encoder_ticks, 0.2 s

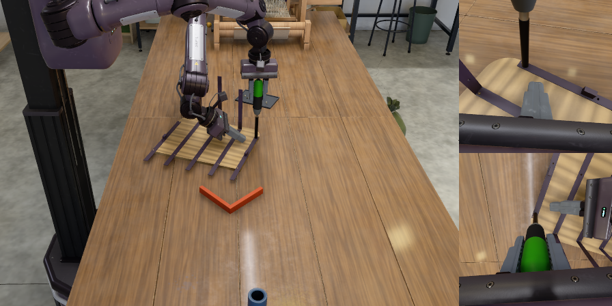R joints 103 -2 -124 64 -64 27 65, 562 2 929, 0 0 -100, -100 -7 0, 30. L joints 74 -1 -125 83 -51 -64 -3, 511 -21 785, 79 5 -61, 6 -100 0, 0. Torso joints 751. Base. Camera 469 -1368 1655, 0 82 -57, 100 0 0
3225,2020,638,2773,1321,2350,2784,30,2889,2033,623,2988,1463,1317,2019,0,751,0,0,2048

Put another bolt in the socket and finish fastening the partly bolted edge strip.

3222,2019,637,2771,1323,2350,2783,0,2889,2033,621,2986,1466,1321,2018,0,750,0,0,2048
